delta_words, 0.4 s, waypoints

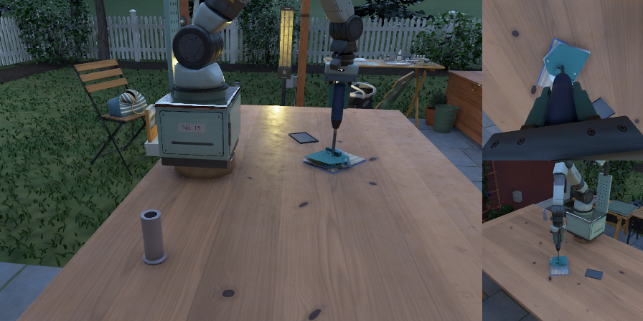R 303 279 1159, 0 100 0, -96 0 28, 35. Camera 1241, 0 38 93, 100 0 0

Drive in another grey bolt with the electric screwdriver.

R right 1 down 4 tipaway 0 close 16
